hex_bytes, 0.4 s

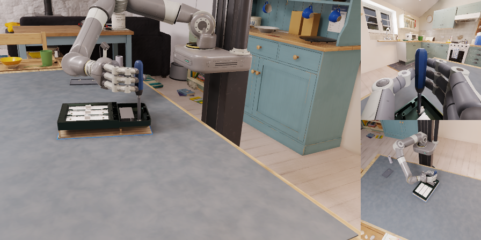R -137 302 1114, 88 2 -47, -47 1 -88, 21, tips 0 -24 176, 30 20 178, 0 20 178, -30 21 178. Base. Camera 490, 2 37 93, 100 -5 0

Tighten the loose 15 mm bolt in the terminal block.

899809802800800800F62800800800800800800800800800800800800800800800
